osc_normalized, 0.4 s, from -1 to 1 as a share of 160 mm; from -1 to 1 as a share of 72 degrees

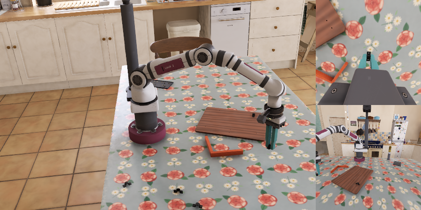R 482 -244 60, 1 0 -100, 56 -83 1, 11. Camera 45 -1306 819, 1 89 -46, 100 -4 -7

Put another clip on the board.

[0.038, 0.538, -0.032, -0.003, -0.005, 0.245, 1.00]
